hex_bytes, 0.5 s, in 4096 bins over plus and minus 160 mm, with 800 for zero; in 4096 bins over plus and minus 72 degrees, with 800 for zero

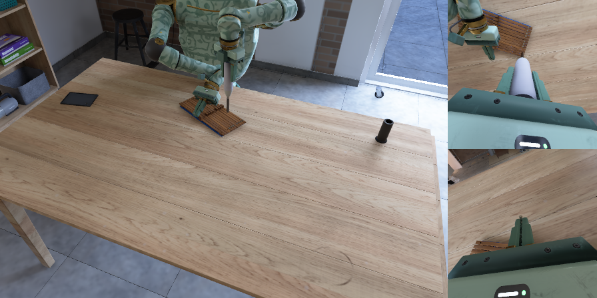R -113 889 1181, -45 44 -78, -85 5 52, 2. L 22 674 1131, 0 100 0, 72 1 -70, 36. Base. Camera 948, 0 68 73, 100 -1 0

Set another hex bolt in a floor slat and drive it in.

7B4523785A01891725FFF801804801800800800C36800800800
